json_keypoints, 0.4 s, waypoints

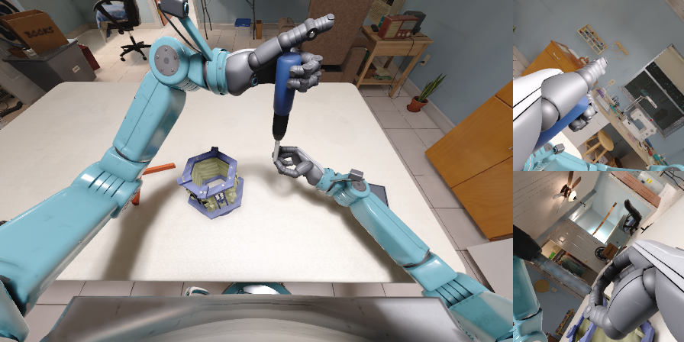R 438 -40 177, -25 95 19, 97 25 2, 0, tips 19 41 106, 20 51 108, 7 45 63. L 388 -78 402, -77 -64 1, -64 77 3, 0, tips 66 -94 80, 21 -46 80, 5 -45 79. Base. Head 0 55. Camera 168 0 524, 57 0 -82, 0 -100 0
{"right": {"points": [467.1, -153.7, 153.9, 427.9, -42.0, 176.4, 447.3, -37.1, 176.8], "thumb": [18.7, 40.5, 106.3], "index": [19.5, 51.5, 107.9], "middle": [6.8, 45.3, 63.1]}, "left": {"points": [480.2, -1.3, 401.7, 381.5, -70.3, 402.8, 394.3, -85.7, 402.2], "thumb": [66.3, -94.4, 79.8], "index": [21.5, -45.6, 79.9], "middle": [4.8, -44.6, 79.3]}, "base": [0.0, 0.0, 0.000], "head": [0.002, 0.961]}

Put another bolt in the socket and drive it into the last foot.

{"right": {"points": [467.6, -153.5, 155.8, 427.9, -42.1, 178.4, 447.2, -37.1, 178.8], "thumb": [18.7, 43.5, 105.3], "index": [20.1, 48.0, 105.9], "middle": [6.8, 44.3, 63.9]}, "left": {"points": [480.7, -2.9, 403.2, 381.3, -70.9, 403.8, 393.9, -86.4, 403.3], "thumb": [63.4, -96.1, 80.1], "index": [21.7, -46.3, 76.0], "middle": [4.8, -45.6, 75.0]}, "base": [-0.1, 0.4, 0.000]}
